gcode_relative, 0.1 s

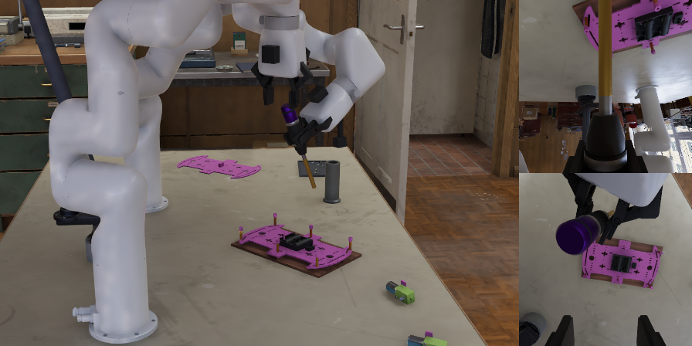R 393 42 350, 0 0 -100, 79 -61 0, 56. L 443 128 237, -73 -40 -55, 42 -90 9, 31. Camera 208 -1636 709, 8 95 -30, 100 -8 0

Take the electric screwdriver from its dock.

T1 G91 G1 X1.1 Y5.2 Z-1.1 A0.1 B-0.1 C-2.0 S55.9
T2 G91 G1 X-6.5 Y-12.0 Z-2.8 A-1.3 B2.7 C5.9 S19.0
